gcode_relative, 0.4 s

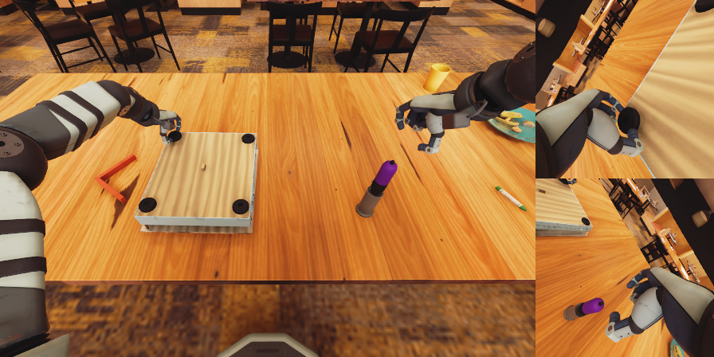R 473 -268 261, 0 0 -100, 97 26 0, 32, tips 12 9 91, 13 70 92, 5 37 62, -9 34 55. L 694 286 81, -1 0 -100, -98 21 1, 22, tips 14 -15 91, 14 -63 92, 5 -37 53, -8 -36 47. Base. Head 0 50. Camera 131 0 556, 64 0 -77, 0 -100 0

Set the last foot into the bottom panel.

T1 G91 G1 X0.1 Y-0.4 Z-0.1 A0.0 B0.0 C0.0 S31.7
T2 G91 G1 X1.5 Y-0.6 Z-7.1 A0.5 B2.2 C0.0 S6.8
